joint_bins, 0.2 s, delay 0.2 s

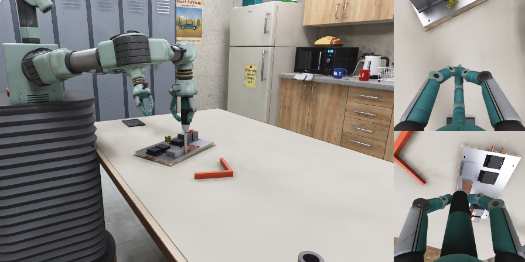R joints 108 58 -107 98 -114 102 94, 504 -359 162, 4 1 -100, -5 100 1, 27, tips 0 -22 146, 20 13 146, -15 9 146. L joints 84 36 -90 104 -102 70 -107, 487 36 105, 0 -52 -86, -89 -39 24, 0, tips 0 4 145, 4 -1 145, -5 -4 146. Torso joints 286. Base. Camera -10 -1335 421, 48 83 -27, 87 -50 1

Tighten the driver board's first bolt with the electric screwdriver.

127 128 128 128 128 128 129 21 128 128 128 128 128 128 128 128 128 128 128 128 128 128 128 128 83 128 128 128 128 128 128 128 128 128 128 128 128 128
